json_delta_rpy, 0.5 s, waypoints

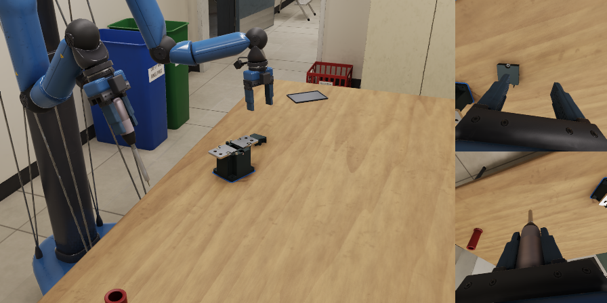R 439 -270 272, 41 1 -91, 0 100 1, 35. L 507 354 114, 10 -5 -99, 43 91 0, 75. Base. Camera 1143 -1072 737, -42 78 -46, 88 47 -2

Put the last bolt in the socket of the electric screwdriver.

{"right": {"position": {"x": -0.7, "y": 1.3, "z": 1.5}, "rotation": {"roll": -0.1, "pitch": -0.1, "yaw": 0.0}, "grip": 0.28}, "left": {"position": {"x": -0.4, "y": 1.1, "z": -0.2}, "rotation": {"roll": -0.1, "pitch": 0.0, "yaw": 0.0}}, "base": {"forward": 32.5, "left": -99.5, "turn_left": 6.0}}
